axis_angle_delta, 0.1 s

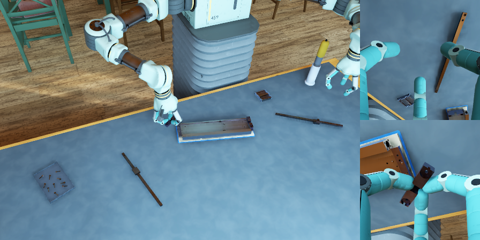R 414 -369 67, 4 14 -99, -87 -48 -10, 9, tips 0 -17 132, 9 7 131, -8 7 131. L 548 329 140, 0 0 -100, 100 0 0, 59, tips 0 38 146, 33 -19 147, -32 -19 147. Base. Camera 1216 -636 986, -63 24 -73, 36 93 0

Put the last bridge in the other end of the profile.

right position: 0.6 1.4 0.0; rotation: 0.01 -0.15 0.99 20.8; gripper: 0.0; thumb: 0.0 0.3 -0.2; index: -0.2 -0.3 -0.2; middle: 0.2 -0.3 -0.2
left position: -0.1 0.0 0.0; rotation: 0.33 0.94 -0.06 0.2; gripper: 6.0; thumb: 0.0 0.0 0.0; index: 0.0 0.0 0.0; middle: 0.0 0.0 0.0
base: 0.0 0.0 0.0
